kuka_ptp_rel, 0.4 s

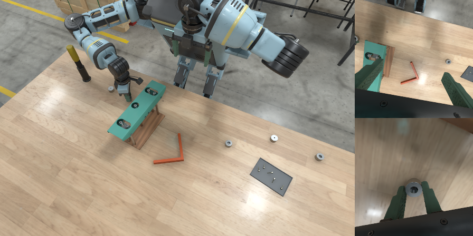R joints 112 49 -98 125 -103 82 -43, 406 -197 26, 0 0 -100, 86 50 0, 30. L joints 147 34 -72 117 126 -107 92, 345 122 362, 0 0 -100, 0 100 0, 110. Torso joints 354. Base. Camera 904 369 901, -47 -27 -84, -46 89 -2

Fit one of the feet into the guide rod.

R: PTP_REL {A1 1.40, A2 1.60, A3 2.41, A4 0.95, A5 3.51, A6 0.03, A7 -1.33}
R: GRIP(14.6)
L: PTP_REL {A1 -2.20, A2 1.31, A3 0.62, A4 0.09, A5 -2.00, A6 2.66, A7 -1.48}
